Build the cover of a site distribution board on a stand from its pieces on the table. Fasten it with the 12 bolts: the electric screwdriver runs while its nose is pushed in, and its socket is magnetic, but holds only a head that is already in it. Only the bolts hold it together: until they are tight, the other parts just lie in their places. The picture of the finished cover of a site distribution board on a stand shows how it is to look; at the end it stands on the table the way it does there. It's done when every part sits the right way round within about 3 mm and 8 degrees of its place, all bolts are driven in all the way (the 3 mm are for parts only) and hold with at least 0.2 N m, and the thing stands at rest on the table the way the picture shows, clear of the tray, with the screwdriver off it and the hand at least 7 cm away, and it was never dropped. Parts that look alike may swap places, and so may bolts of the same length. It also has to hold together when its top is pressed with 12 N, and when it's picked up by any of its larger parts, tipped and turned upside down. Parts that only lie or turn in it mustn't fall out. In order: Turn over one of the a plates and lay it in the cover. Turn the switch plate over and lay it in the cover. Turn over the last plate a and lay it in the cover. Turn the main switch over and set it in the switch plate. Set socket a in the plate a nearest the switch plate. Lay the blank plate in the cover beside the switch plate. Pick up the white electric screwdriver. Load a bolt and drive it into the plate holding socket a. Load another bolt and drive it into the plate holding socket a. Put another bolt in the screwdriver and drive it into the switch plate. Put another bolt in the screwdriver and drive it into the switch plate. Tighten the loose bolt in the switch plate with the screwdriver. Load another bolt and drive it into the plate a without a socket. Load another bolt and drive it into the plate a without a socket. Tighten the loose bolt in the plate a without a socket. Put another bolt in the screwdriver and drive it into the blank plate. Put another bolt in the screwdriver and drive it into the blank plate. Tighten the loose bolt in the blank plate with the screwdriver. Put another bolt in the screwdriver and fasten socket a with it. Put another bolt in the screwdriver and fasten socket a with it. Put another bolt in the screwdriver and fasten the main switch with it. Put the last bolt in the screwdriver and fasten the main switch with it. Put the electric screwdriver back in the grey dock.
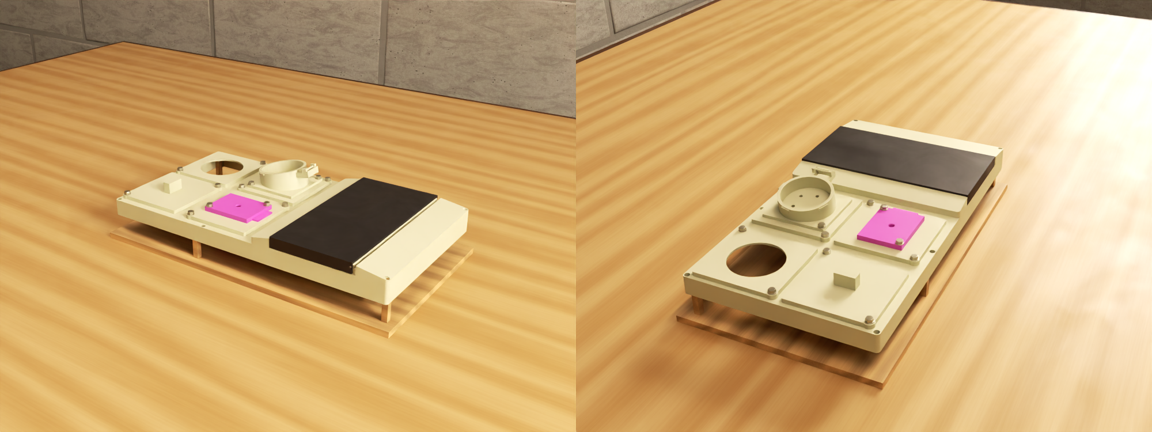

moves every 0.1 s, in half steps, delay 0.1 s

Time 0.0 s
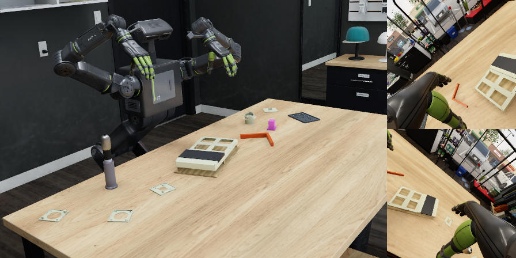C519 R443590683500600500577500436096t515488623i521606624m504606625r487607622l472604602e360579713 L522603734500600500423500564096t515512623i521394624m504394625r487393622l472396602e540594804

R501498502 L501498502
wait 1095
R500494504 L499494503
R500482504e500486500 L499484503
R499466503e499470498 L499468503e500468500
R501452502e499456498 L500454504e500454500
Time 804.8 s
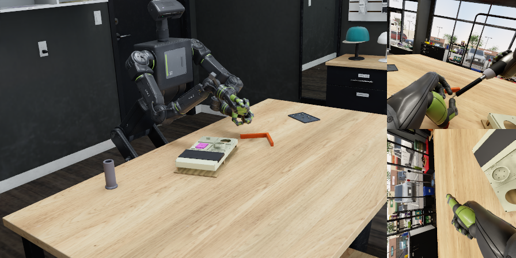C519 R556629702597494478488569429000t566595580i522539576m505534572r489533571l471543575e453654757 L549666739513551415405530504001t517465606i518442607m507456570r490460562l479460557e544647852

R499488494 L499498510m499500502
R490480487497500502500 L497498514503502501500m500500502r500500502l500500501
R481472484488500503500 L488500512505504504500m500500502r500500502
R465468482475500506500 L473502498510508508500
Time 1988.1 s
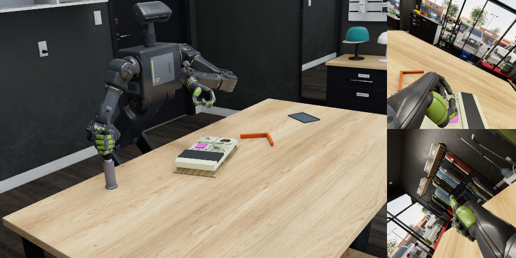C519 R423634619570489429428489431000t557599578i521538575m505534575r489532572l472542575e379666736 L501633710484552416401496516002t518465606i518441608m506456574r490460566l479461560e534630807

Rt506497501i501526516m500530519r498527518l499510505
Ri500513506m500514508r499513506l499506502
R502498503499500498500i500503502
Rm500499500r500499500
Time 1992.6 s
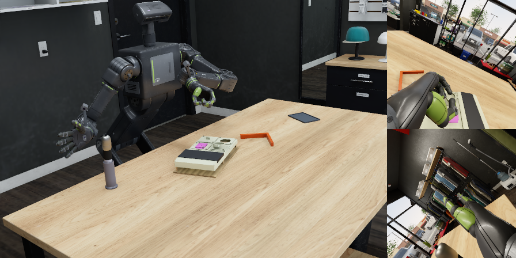C519 R398632627570488429428490431049t569588586i534647593m506657597r477648593l451624582e362661748 L501633710484552416401496516002t518465606i518441608m506456574r490460566l479461560e534630807

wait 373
L502498503
L505494511
L512492523t500508500i499491500
L522490540t498519502i497481502
L531486554t496522509i498479508e532498541
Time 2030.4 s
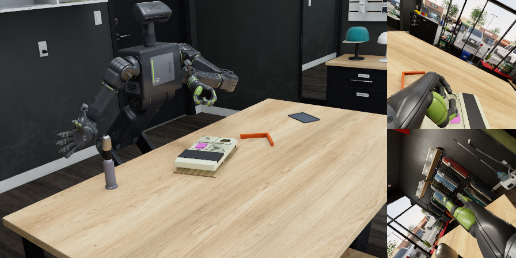C519 R398632627570488429428490431049t569588586i534647593m506657597r477648593l451624582e362661748 L504631714484552416401496516014t517474607i517432608m506456574r490460566l479461560e536631810

L538482570t496515508i498486507
L540480581t498508505i499492505e541496564
L540484581t500504502
L539484575
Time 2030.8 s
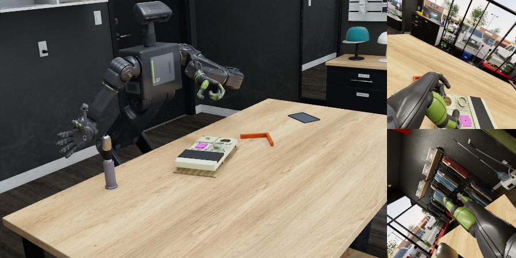C519 R398632628570488429428490431049t569588586i534647593m506657597r477648593l451624582e362661748 L512628730485551416401496515038t514490615i515417616m506456574r490460566l479461560e545630824

L533486564e527490563
L528488553t501500500
L522490536
L514496522
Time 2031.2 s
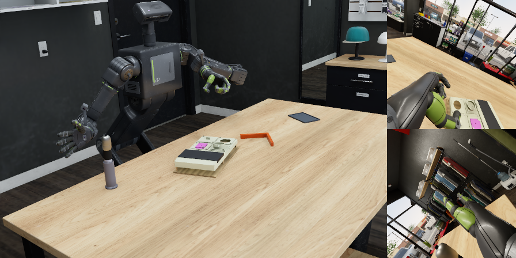C519 R398632628570488429428490431049t569588586i534647593m506657597r477648593l451624582e362661748 L518625742484552416401496516039t515490615i515416616m506456574r490460566l479461560e550629837

L506498510
hold
L501498502
hold
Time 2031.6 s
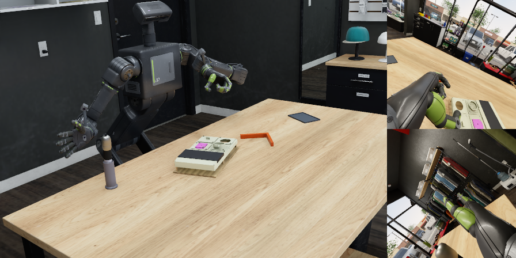C519 R398632627569488429428490431049t569588586i534647593m506657597r477648593l451624582e362661748 L519625743484552416401496516039t515490615i515416616m506456574r490460566l479461560e550629838

hold
hold
hold
hold
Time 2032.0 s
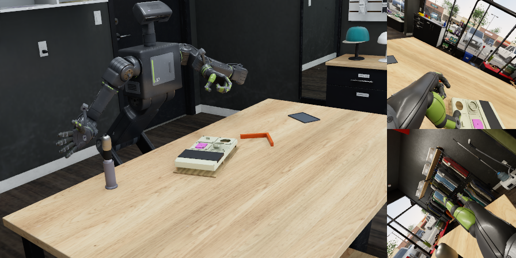C519 R398632627569488429428490431049t569588586i534647593m506657597r477648593l451624582e362661748 L519625743484552416401496516039t515490615i515416616m506456574r490460566l479461560e550629838

hold
hold
hold
hold
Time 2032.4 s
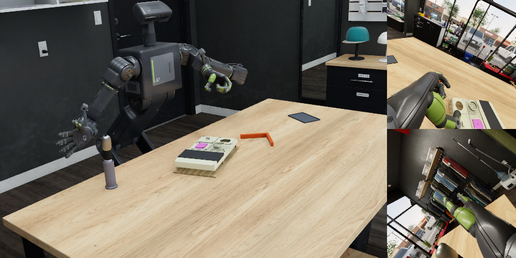C519 R398632627570488429428490431049t569588586i534647593m506657597r477648593l451624582e362661748 L519625743484552416401496516039t515490615i515416616m506456574r490460566l479461560e550629838

done
